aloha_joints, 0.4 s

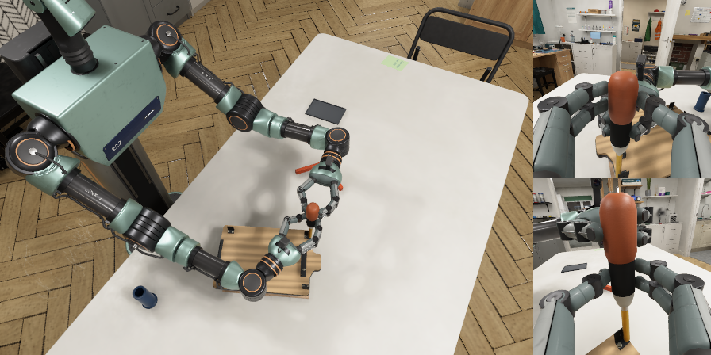R joints 44 -5 43 89 -75 -3, 673 45 206, 20 98 3, 98 -20 -2, 23, tips 0 -20 145, 12 20 146, -12 20 146. L joints 46 5 51 91 -85 7, 674 57 256, 15 -99 -4, -99 -15 0, 27, tips 0 23 145, 12 -21 146, -12 -21 146. Torso joints 671. Base. Camera 831 -374 1088, -32 46 -83, 86 51 -5
[0.801, 0.092, 0.885, 1.588, -1.483, 0.114, 0.22, 0.000, 0.023, 0.145, 0.012, -0.021, 0.146, -0.012, -0.021, 0.146, 0.763, -0.092, 0.745, 1.549, -1.305, -0.057, 0.18, 0.000, -0.020, 0.145, 0.012, 0.020, 0.146, -0.012, 0.020, 0.146, 0.671, 0.000, 0.000, 0.000]

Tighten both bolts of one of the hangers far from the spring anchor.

[0.810, 0.091, 0.852, 1.586, -1.485, 0.093, 0.10, 0.000, -0.009, 0.129, 0.012, 0.005, 0.134, -0.012, 0.006, 0.135, 0.781, -0.089, 0.694, 1.557, -1.306, -0.086, 0.06, 0.000, 0.011, 0.129, 0.012, -0.007, 0.134, -0.012, -0.006, 0.135, 0.671, 0.000, 0.000, 0.000]
